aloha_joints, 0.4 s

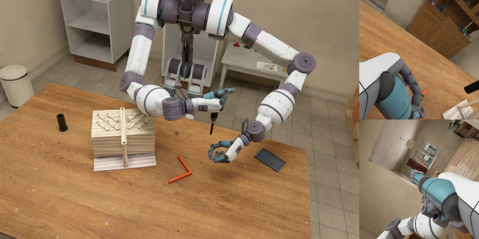R joints 67 -2 -47 78 122 -67 23, 551 334 457, -91 41 9, 42 91 4, 0, tips 85 117 99, 32 46 77, 7 44 71. L joints 54 75 -66 101 150 -16 -1, 645 324 151, 6 -91 -40, -96 -16 23, 0, tips 24 -50 132, 28 -65 135, 9 -54 82. Torso joints 516. Base. Camera 1587 381 1150, -74 -17 -65, -29 95 8
[0.946, 1.305, -1.160, 1.754, 2.621, -0.286, -0.016, 0.00, 0.024, -0.050, 0.132, 0.028, -0.065, 0.135, 0.009, -0.054, 0.082, 1.166, -0.027, -0.815, 1.357, 2.133, -1.171, 0.400, 0.00, 0.085, 0.117, 0.099, 0.032, 0.046, 0.077, 0.007, 0.044, 0.071, 0.516, 0.000, 0.000, 0.000]

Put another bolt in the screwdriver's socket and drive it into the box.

[0.637, 1.213, -0.795, 1.714, 2.872, -0.411, -0.253, 0.00, 0.024, -0.051, 0.131, 0.028, -0.064, 0.134, 0.009, -0.054, 0.082, 1.184, -0.030, -0.845, 1.335, 2.157, -1.156, 0.371, 0.00, 0.084, 0.118, 0.099, 0.032, 0.048, 0.074, 0.007, 0.047, 0.069, 0.516, 0.000, 0.000, 0.000]
